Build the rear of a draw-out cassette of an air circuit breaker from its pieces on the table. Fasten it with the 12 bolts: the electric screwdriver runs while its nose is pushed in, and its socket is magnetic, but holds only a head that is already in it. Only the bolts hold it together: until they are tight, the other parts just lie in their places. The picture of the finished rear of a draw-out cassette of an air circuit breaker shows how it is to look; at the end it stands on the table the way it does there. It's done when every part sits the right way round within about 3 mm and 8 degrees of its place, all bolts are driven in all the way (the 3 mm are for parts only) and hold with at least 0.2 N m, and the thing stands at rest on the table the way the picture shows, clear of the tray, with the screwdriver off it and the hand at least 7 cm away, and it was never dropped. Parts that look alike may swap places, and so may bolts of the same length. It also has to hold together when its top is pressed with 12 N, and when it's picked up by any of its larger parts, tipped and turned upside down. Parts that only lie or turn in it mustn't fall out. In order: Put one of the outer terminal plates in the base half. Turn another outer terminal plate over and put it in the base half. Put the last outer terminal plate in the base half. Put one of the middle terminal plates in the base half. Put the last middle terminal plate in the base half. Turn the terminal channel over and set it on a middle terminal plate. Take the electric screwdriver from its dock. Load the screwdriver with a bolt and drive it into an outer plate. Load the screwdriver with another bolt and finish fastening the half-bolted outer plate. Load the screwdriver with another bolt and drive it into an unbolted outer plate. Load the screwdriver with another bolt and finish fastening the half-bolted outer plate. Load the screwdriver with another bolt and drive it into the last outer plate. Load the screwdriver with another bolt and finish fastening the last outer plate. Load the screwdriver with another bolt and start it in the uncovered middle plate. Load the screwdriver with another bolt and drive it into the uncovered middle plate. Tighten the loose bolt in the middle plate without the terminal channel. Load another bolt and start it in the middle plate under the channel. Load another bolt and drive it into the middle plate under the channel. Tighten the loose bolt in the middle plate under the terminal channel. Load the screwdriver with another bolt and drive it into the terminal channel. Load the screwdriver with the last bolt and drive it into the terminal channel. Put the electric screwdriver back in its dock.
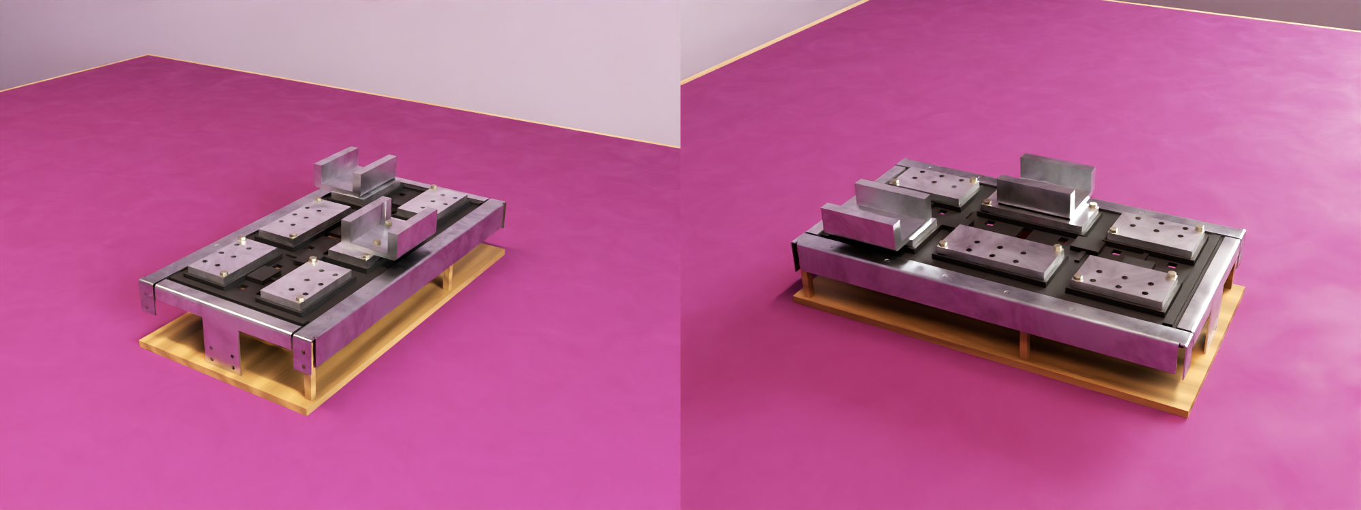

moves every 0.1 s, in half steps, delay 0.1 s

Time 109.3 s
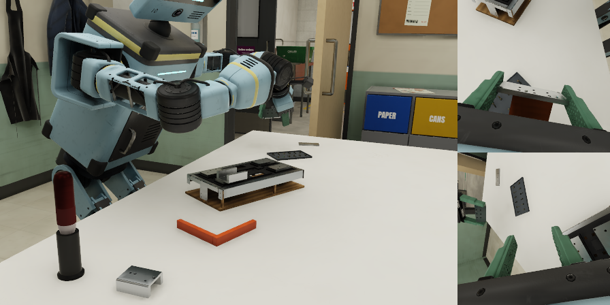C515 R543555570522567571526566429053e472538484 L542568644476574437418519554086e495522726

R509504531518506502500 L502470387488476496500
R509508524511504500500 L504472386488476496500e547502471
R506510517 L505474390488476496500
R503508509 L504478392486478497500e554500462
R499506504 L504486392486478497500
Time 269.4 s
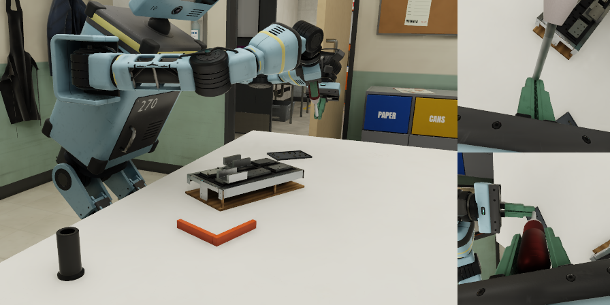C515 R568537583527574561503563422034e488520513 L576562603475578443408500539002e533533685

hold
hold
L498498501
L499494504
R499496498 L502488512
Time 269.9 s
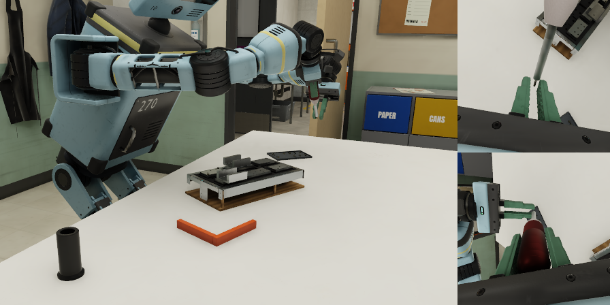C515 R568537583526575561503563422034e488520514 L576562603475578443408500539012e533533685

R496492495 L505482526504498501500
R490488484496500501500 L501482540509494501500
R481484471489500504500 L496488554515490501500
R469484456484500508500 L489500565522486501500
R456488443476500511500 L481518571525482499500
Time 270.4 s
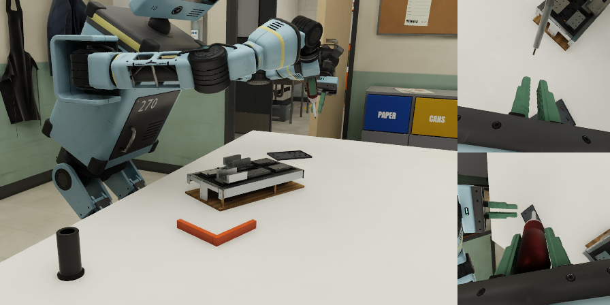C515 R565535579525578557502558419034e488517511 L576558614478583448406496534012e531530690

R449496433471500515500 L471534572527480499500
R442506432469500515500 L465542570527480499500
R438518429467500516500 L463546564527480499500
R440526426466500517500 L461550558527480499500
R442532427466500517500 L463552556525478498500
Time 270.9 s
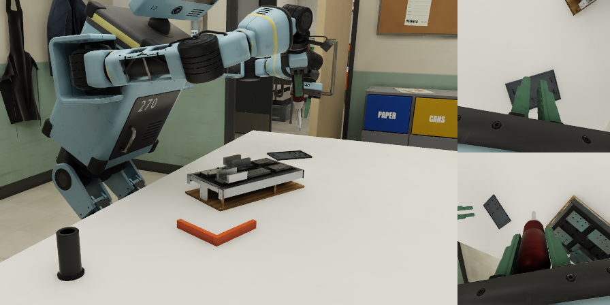C515 R550537560514594532496533406034e483511501 L567569632487593467401491514012e523529703

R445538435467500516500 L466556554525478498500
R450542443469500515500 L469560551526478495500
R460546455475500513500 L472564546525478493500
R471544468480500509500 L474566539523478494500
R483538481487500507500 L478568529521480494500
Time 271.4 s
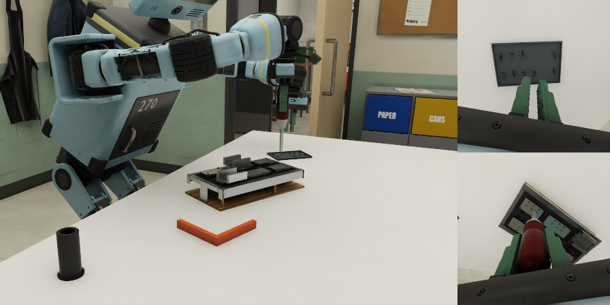C515 R538548545502600505493506400034e479510494 L558585645495599488401494491012e514529712

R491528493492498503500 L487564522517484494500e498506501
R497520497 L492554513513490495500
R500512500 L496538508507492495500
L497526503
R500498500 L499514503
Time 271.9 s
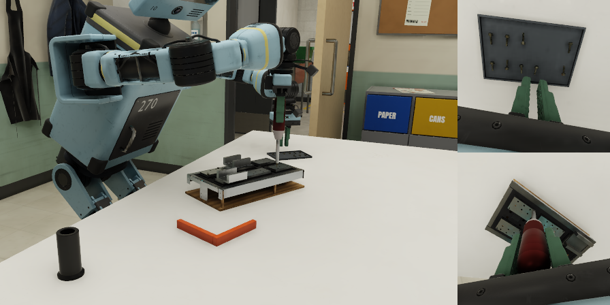C515 R536555543500600500494500400034e479513492 L555599650500600500402500478012e513531713

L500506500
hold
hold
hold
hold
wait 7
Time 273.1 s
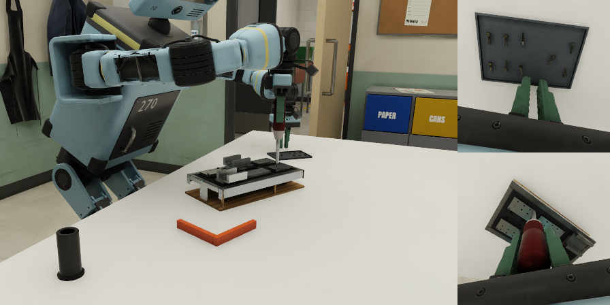C515 R536555543500600500494500400034e479513492 L556600650500600500402500479012e513532713

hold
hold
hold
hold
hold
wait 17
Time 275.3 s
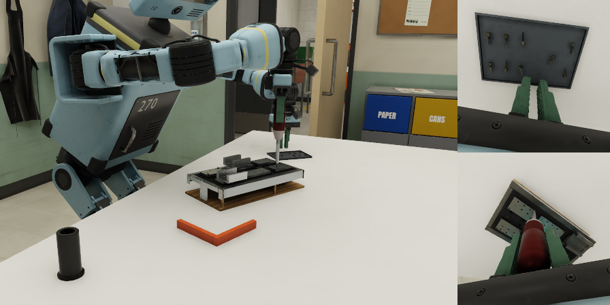C515 R536555543500600500494500400034e479513492 L556600650500600500402500479012e513532713

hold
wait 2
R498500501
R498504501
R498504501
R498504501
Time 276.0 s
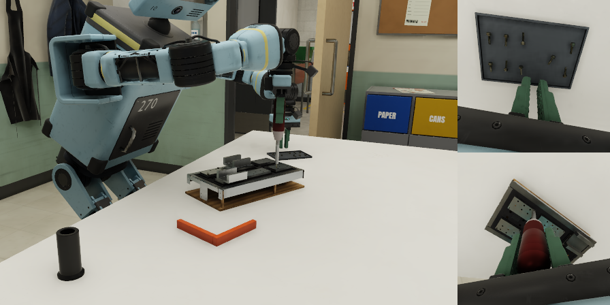C515 R536555543500600500494500400034e479513492 L556600650500600500402500479012e513532713

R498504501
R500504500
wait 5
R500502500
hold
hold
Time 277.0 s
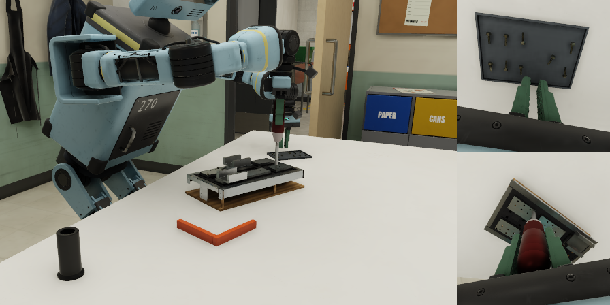C515 R536556543500600500494500400034e479514492 L555600650500600500402500479012e513532713

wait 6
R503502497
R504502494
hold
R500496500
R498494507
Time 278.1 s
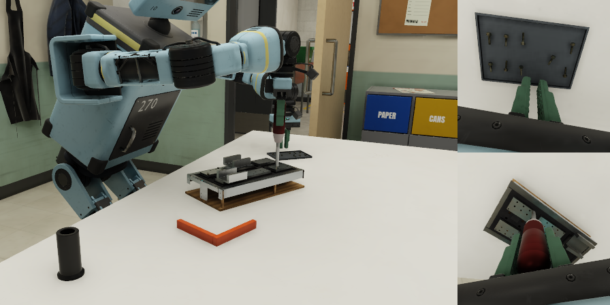C515 R536557542500600501494501400034e479514492 L556600650500600500402500479012e513532713

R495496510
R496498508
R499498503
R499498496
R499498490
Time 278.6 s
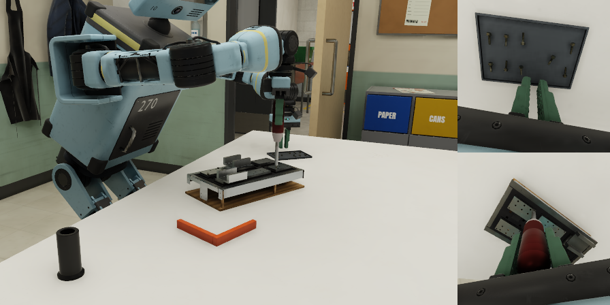C515 R536556543500600500494500400034e479514492 L556600650500600500402500479012e513532713

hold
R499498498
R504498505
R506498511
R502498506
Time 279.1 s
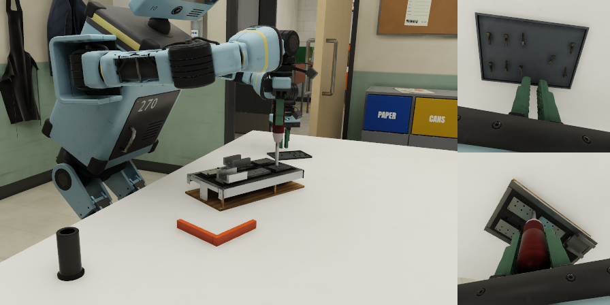C515 R536556543500600501494501400034e479514492 L556600650500600500402500479012e513532713

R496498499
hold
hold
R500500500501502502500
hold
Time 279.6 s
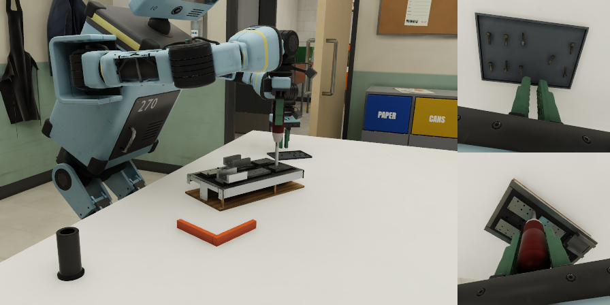C515 R536556543500600500494500400034e479514492 L556600650500600500402500479012e513532713

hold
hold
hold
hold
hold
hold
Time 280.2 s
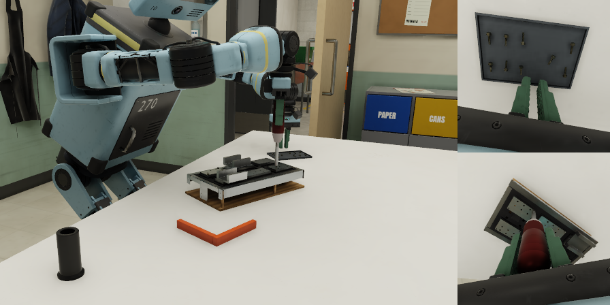C515 R536557543500600500493500400034e479514492 L556600650500600500402500479012e513532713

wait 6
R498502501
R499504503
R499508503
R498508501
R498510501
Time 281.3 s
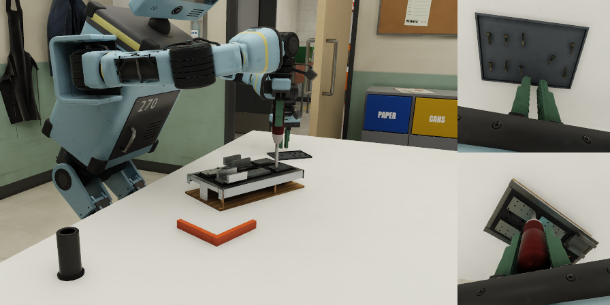C515 R536558543500600500493500400034e479515492 L556600650500600500402500479012e513532713

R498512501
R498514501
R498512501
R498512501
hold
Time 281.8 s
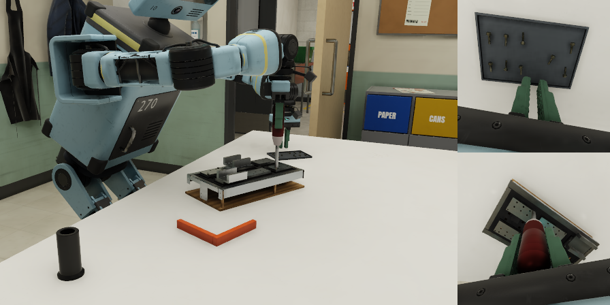C515 R536559543501600500493500400034e479515492 L555600650500600500402500479012e513532713

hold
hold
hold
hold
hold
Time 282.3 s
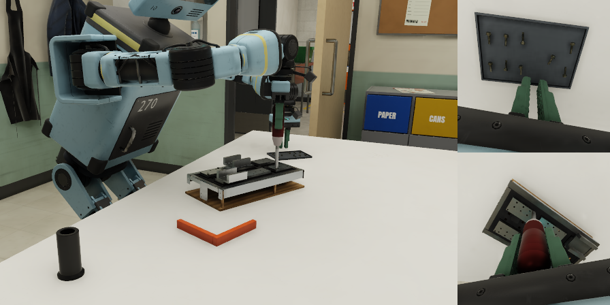C515 R536559543501600500493500400034e479516492 L555600650500600500402500479012e513532713

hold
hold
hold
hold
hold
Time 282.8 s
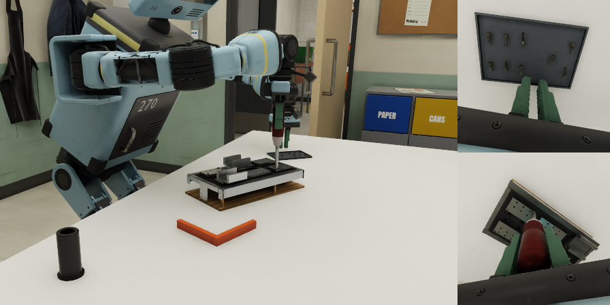C515 R536559543501600500493500400034e479516492 L555600650500600500402500479012e513532713

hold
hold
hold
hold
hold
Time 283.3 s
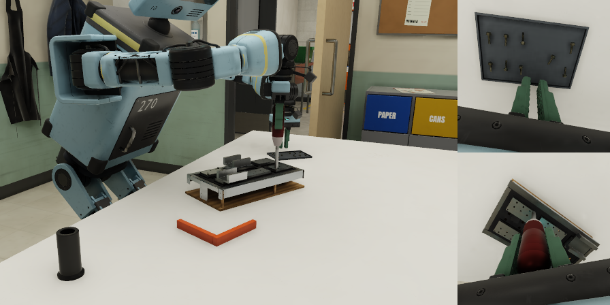C515 R536559543501600500493500400034e479516492 L555600650500600500402500479012e513532713

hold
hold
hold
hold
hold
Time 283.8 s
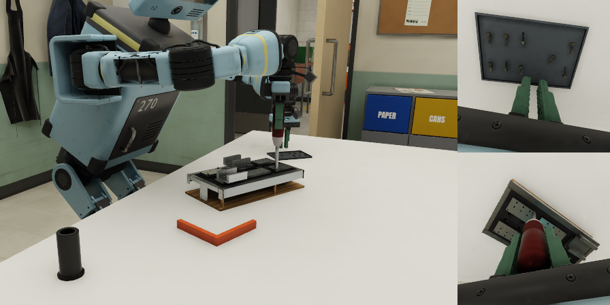C515 R536559543501600500493500400034e479516492 L555600650500600500402500479012e513532713

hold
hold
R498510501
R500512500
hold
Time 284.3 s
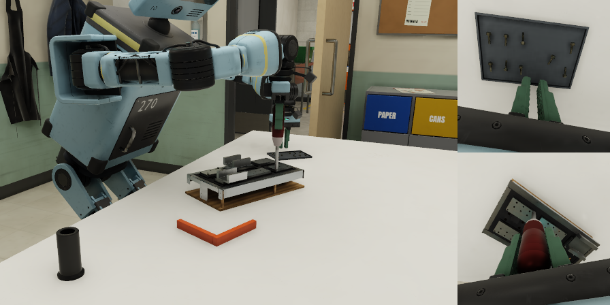C515 R536560543501600500493500400034e479516492 L555600650500600500402500479012e513532713

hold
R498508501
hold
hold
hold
